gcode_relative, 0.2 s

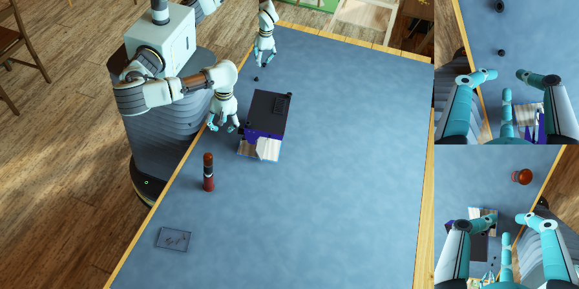R 405 -277 1061, 0 1 -100, -97 24 0, 37, tips 0 -27 147, 23 13 147, -23 13 147. L 365 299 904, -1 0 -100, 87 49 -1, 38, tips 0 27 146, 23 -14 147, -24 -13 147. Base. Camera 713 -1063 2034, -24 57 -79, 92 40 1

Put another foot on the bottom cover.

T1 G91 G1 X-5.1 Y-13.5 Z6.9 A-0.1 B-0.2 C-7.8 S37.3
T2 G91 G1 X-8.7 Y0.6 Z-34.8 A0.0 B0.0 C0.0 S39.5
T2 M100 (index) 1.0 0.1 0.1
T2 M100 (middle) -0.4 -1.0 0.0
